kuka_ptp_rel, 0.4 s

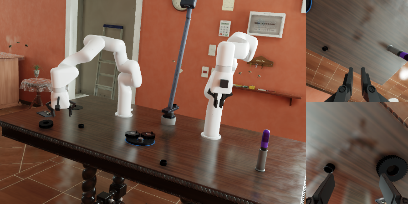R joints -2 27 -10 103 3 60 -47, 577 -431 91, -17 0 -99, 55 -83 -9, 89. L joints 52 -18 -61 109 -15 80 26, 479 468 320, 0 -1 -100, -52 85 -1, 17. Camera 1949 877 649, -86 -45 -23, -48 88 9

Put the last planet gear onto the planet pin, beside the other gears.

R: PTP_REL {A1 -5.77, A2 10.24, A3 -1.17, A4 -14.67, A5 0.94, A6 5.51, A7 -6.13}
